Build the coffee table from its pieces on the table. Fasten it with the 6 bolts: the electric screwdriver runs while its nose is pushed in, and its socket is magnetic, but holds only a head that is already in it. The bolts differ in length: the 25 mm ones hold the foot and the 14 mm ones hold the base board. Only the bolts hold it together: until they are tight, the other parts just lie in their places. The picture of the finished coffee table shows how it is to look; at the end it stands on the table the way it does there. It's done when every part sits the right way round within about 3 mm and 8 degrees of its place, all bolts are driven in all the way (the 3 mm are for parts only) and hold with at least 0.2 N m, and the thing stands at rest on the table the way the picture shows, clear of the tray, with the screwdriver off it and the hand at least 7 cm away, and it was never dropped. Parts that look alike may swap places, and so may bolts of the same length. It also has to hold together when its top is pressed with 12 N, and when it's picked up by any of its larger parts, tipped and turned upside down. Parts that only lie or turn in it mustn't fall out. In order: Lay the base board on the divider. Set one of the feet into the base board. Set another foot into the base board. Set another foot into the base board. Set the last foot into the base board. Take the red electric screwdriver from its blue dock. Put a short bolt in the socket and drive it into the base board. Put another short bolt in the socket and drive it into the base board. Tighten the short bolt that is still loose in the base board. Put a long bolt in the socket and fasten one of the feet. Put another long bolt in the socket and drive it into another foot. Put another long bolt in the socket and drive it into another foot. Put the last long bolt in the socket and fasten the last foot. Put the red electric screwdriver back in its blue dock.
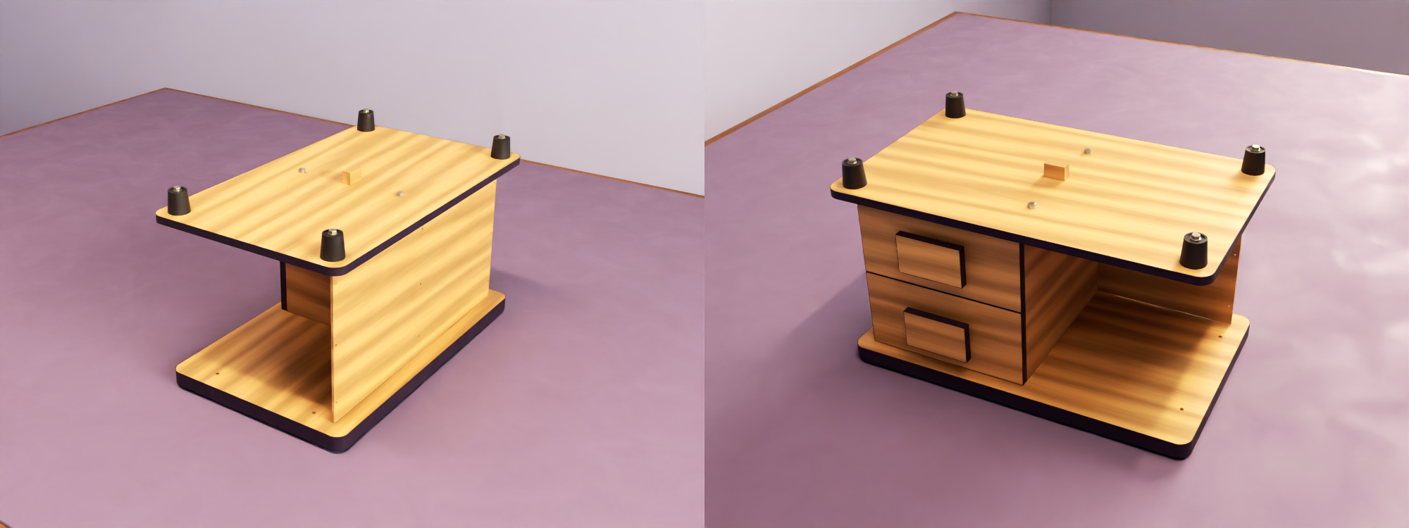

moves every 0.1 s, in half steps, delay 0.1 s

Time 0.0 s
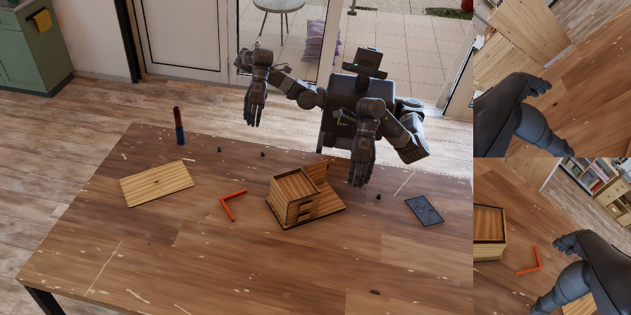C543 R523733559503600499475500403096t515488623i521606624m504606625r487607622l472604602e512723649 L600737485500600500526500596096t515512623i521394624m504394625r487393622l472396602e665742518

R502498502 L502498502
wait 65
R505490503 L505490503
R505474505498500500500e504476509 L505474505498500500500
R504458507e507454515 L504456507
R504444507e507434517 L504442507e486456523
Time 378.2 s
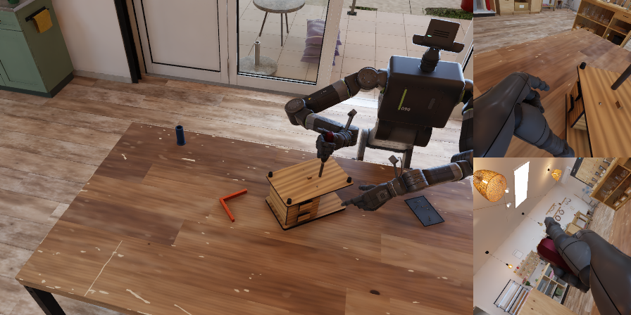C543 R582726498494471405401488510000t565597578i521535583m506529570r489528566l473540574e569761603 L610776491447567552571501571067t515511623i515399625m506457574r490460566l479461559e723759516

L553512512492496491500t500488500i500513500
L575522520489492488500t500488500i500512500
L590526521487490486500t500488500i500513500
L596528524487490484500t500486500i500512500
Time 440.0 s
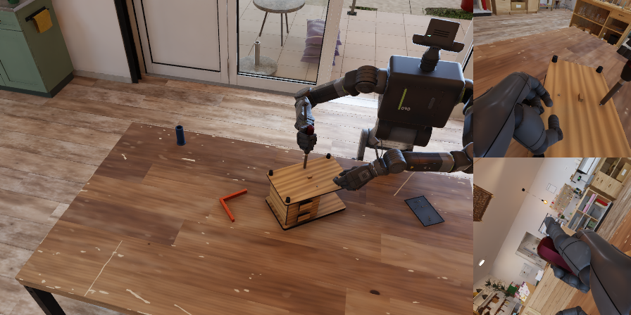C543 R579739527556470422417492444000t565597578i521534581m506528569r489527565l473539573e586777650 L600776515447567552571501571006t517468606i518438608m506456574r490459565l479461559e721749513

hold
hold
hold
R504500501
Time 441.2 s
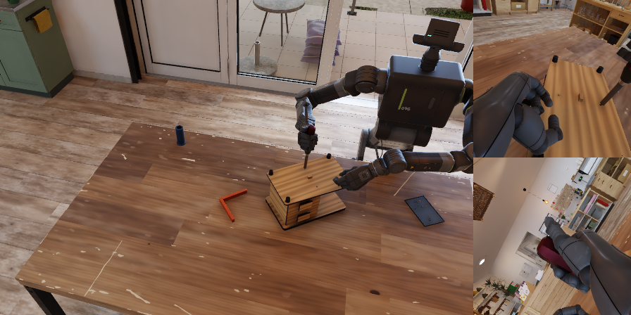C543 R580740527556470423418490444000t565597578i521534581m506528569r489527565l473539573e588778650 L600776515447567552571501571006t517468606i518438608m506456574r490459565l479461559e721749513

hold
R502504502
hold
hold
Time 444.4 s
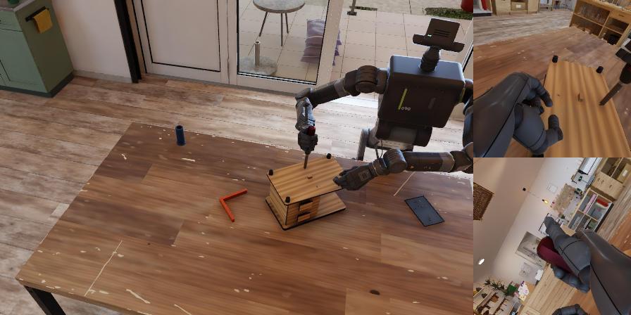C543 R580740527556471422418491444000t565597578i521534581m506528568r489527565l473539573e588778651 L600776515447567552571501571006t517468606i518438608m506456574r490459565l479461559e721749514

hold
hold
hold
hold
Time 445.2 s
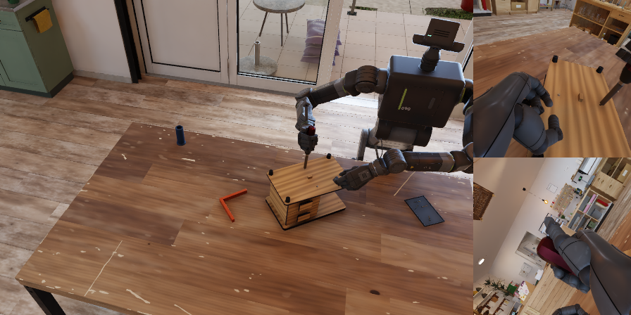C543 R580740527556471422418491444000t565597578i521534581m506528568r489527565l473539573e588778651 L600776515447567552571501571006t517468606i518438608m506456574r490459565l479461559e721749514

hold
hold
Re595616432
hold
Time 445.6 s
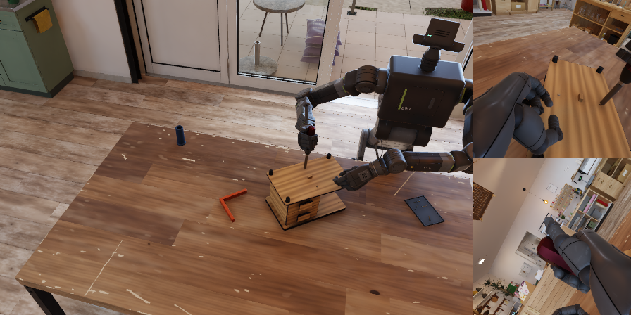C543 R580739528557470424419489443000t565597578i521534581m506528568r489527564l473539573e590782649 L600776516447567552571501571006t517468606i518438608m506456574r490459565l479461559e721749514

Rl500500497
hold
hold
hold
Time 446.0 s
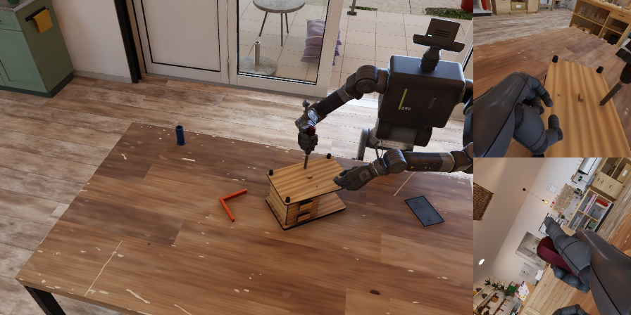C543 R580740527556471422418491444000t565596578i521534581m506528568r489527564l473539573e599792642 L600776515447567552571501571006t517468606i518438608m506456574r490459565l479461559e721749514

hold
hold
hold
hold
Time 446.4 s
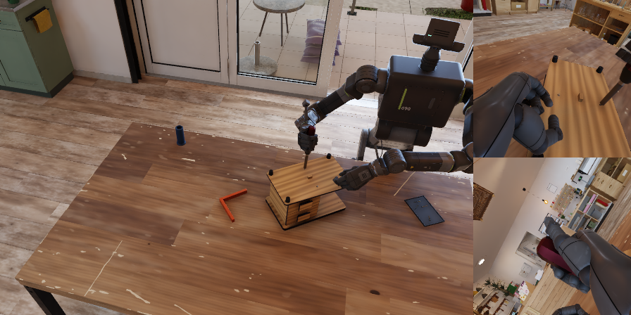C543 R580740527556471422418491444000t565596578i521534581m506528568r489527564l473539573e599792642 L600776515447567552571501571006t517468606i518438608m506456574r490459565l479461559e721749514

hold
hold
hold
hold
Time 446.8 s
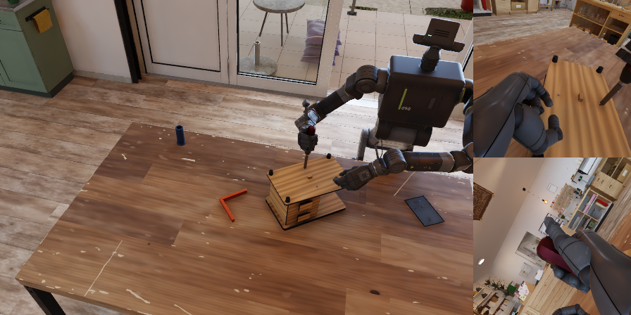C543 R580740527556471422418491444000t565596578i521534581m506528568r489527564l473539573e599792642 L600776515447567552571501571006t517468606i518438608m506456574r490459565l479461559e721749514

hold
hold
hold
hold
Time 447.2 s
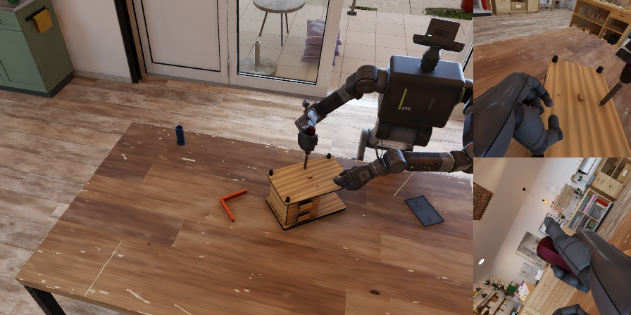C543 R580740527556471422418491444000t566596578i521534581m506528568r489527564l473539573e599792642 L600776515447567552571501571006t517468606i518438608m506456574r490459565l479461559e721749514

hold
hold
hold
hold
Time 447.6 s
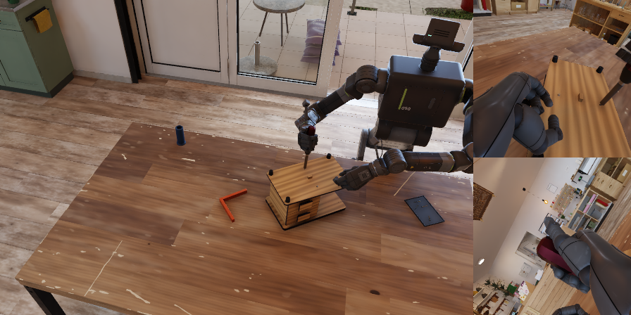C543 R580740527556471422418491444000t566596578i521534581m506528568r489527564l473539573e599792642 L600776515447567552571501571006t517468606i518438608m506456574r490459565l479461559e721749514

hold
hold
R502504502
hold
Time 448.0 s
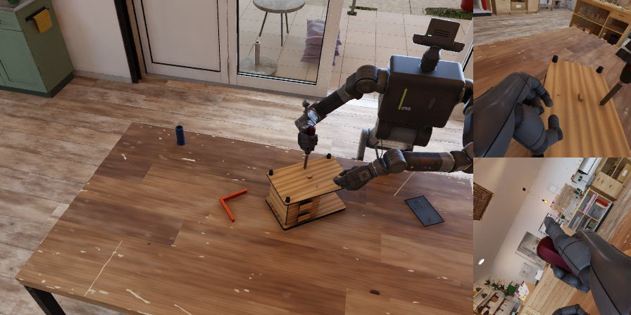C543 R580740527556471422418491444000t566596578i521534581m506528568r489527564l473539573e599792642 L600776515447567552571501571006t517468606i518438608m506456574r490459565l479461559e721749514

R502504502
R502504502
hold
R503506504
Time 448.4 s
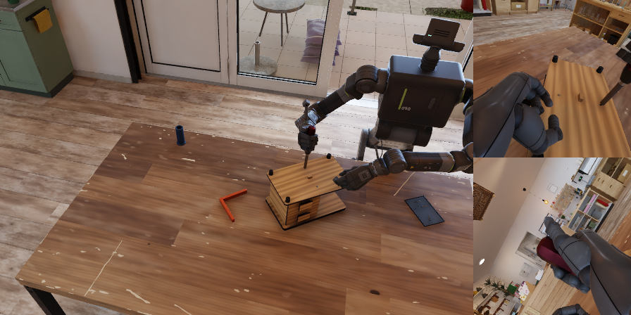C543 R580740527556471423418490444000t566596578i521534581m506528568r489527564l473539573e599793642 L600776515447567552571501571006t517468606i518438608m506456574r490459565l479461559e721749514

hold
R504504501
R502504502
R503506504
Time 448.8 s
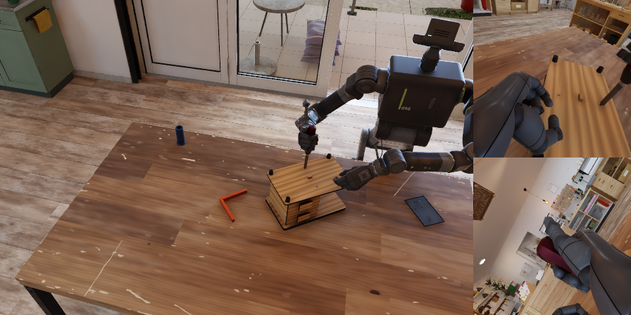C543 R580740527556470423418490444000t566596578i521534581m506528568r489527564l473539573e599793642 L600776515447567552571501571006t517468606i518438608m506456574r490459565l479461559e721749514

R501506504
R500506502
hold
R498506502
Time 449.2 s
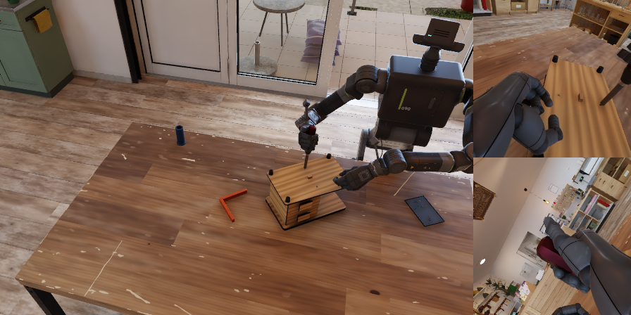C543 R580740528556470423418490444000t566596578i521534581m506528568r489527564l473539573e600793642 L600776515447567552571501571006t517468606i518438608m506456574r490459565l479461559e721749514

hold
R500506500
hold
R500506500
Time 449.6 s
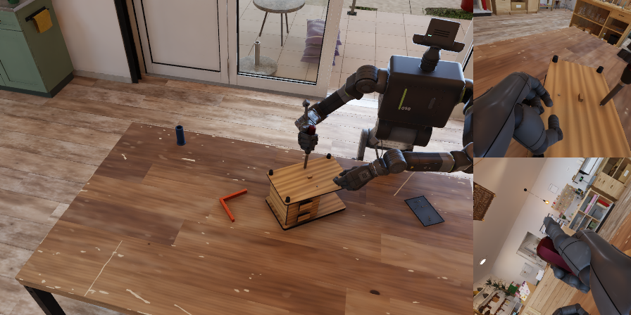C543 R580740528556470423418490444000t566596578i521534581m506528568r489527564l473539573e600793642 L600776515447567552571501571006t517468606i518438608m506456574r490459565l479461559e721749514

hold
R502506498
hold
R502506500
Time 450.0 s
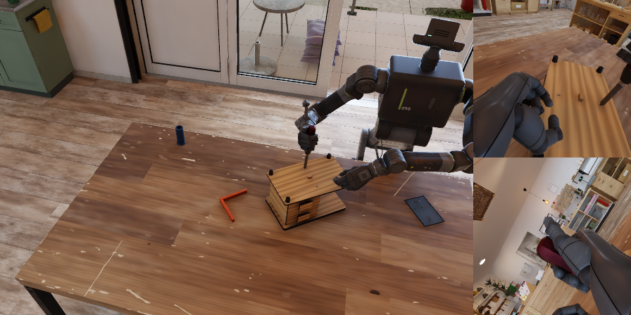C543 R580740527556470423418490444000t566596578i521534581m506528568r489527564l473539573e599793642 L600776515447567552571501571006t517468606i518438608m506456574r490459565l479461559e721749514

hold
hold
R504504501
hold
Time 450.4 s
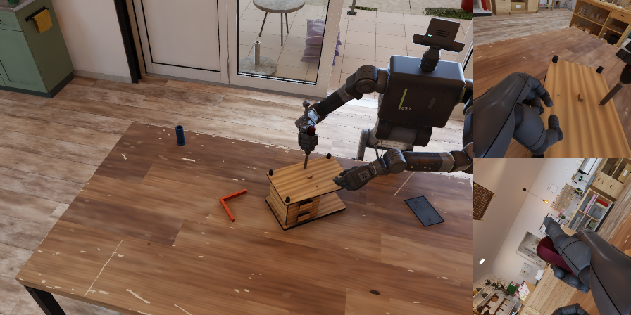C543 R580740527556471423418490444000t566596578i521534581m506528568r489527564l473539573e599793642 L600776515447567552571501571006t517468606i518438608m506456574r490459565l479461559e721749514

R502506502
R502506502
R503506504
hold
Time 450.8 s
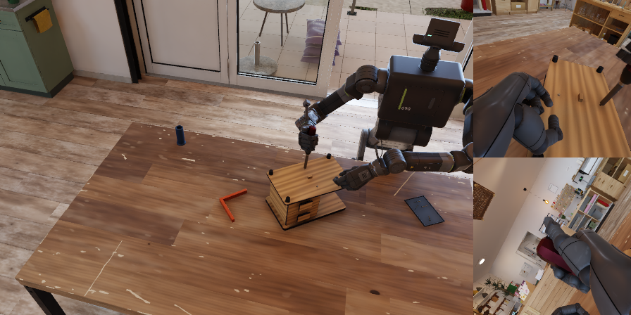C543 R580740527556471423418490444000t566596578i521534581m506528568r489527564l473539573e600793642 L600776515447567552571501571006t517468606i518438608m506456574r490459565l479461559e721749514

R500504502
R498506502
hold
hold
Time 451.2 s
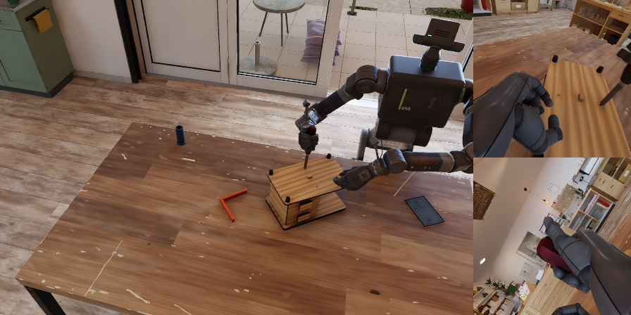C543 R580740528556470423418490444000t566596578i521534581m506528568r489527564l473539573e600793642 L600776515447567552571501571006t517468606i518438608m506456574r490459565l479461559e721749514

hold
R498506502
R498506500
hold
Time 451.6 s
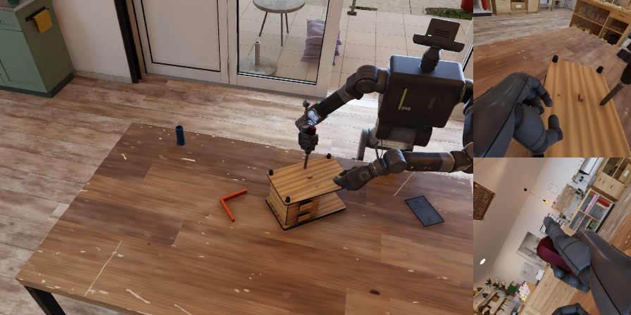C543 R580740528556470423418490444000t566596578i521534581m506528568r489527564l473539573e600793641 L600776515447567552571501571006t517468606i518438608m506456574r490459565l479461559e721749514

R500506500
hold
R502506500
hold
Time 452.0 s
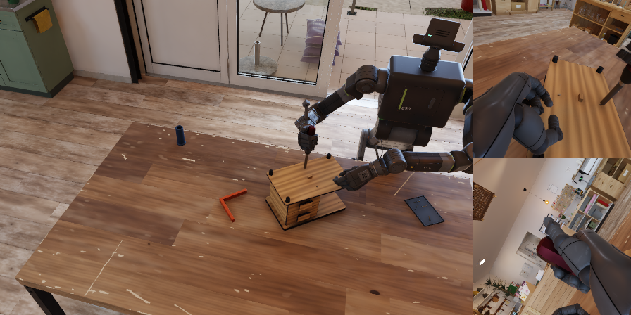C543 R580740527556470423418490444000t566596578i521534581m506528568r489527564l473539573e600793642 L600776515447567552571501571006t517468606i518438608m506456574r490459565l479461559e721749514

hold
R502506502
hold
hold
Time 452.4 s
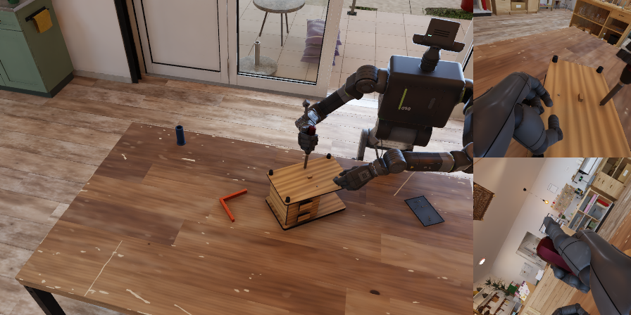C543 R580740527556470423418490444000t566596578i521534582m506528568r489527564l473539573e600793642 L600776515447567552571501571006t517468606i518438608m506456574r490459565l479461559e721749514

hold
hold
Re542538465
hold
